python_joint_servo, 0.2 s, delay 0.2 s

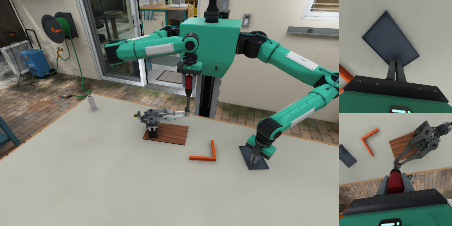R joints 92 22 -78 123 -82 99 -78, 399 -19 1068, 0 0 -100, 0 -100 0, 37. L joints 62 62 -84 104 -105 74 -164, 524 354 795, -1 -4 -100, 46 89 -4, 5. Torso joints 638. Base. Camera 1177 195 1510, -73 -31 -61, -37 93 -3
right.servo_j([1.598, 0.384, -1.363, 2.139, -1.430, 1.736, -1.369])
right.gripper.move(0.037)
left.servo_j([1.086, 1.084, -1.464, 1.820, -1.837, 1.297, -2.865])
left.gripper.move(0.005)
torso.move(0.638)
base.move(0.000, 0.000, 0.000)

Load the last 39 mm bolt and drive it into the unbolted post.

right.servo_j([1.615, 0.382, -1.348, 2.133, -1.407, 1.745, -1.368])
right.gripper.move(0.000)
left.servo_j([1.071, 1.044, -1.385, 1.810, -1.598, 1.278, -2.619])
left.gripper.move(0.000)
torso.move(0.641)
base.move(0.000, 0.000, 0.001)
